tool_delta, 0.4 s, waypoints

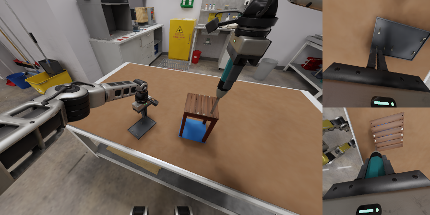R 200 171 291, 0 100 0, 27 0 96, 34. L -104 500 448, 0 100 -1, -64 0 -77, 5. Base. Head 0 44. Camera 530, 0 70 72, 100 0 0

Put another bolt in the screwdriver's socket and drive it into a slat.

R501499501499500500467 L500500500500500500502 B500500500
